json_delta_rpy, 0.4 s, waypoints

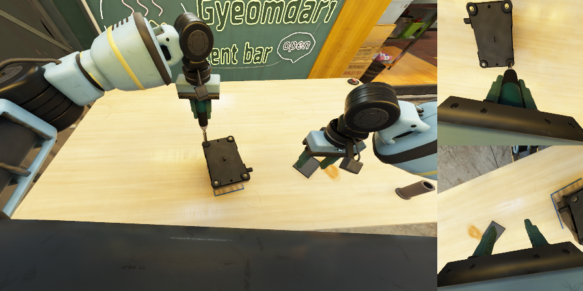R 401 -267 197, 0 0 -100, 1 100 0, 60. L 533 69 265, 1 0 -100, 0 100 0, 31. Base. Camera 172 3 578, 60 2 -80, 4 -100 0

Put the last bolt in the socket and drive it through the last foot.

{"right": {"position": {"x": 0.1, "y": 0.2, "z": -0.1}}, "left": {"position": {"x": 0.1, "y": 0.0, "z": -1.7}, "grip": 0.00}, "base": {"forward": 0.0, "left": -0.2, "turn_left": 0.0}}
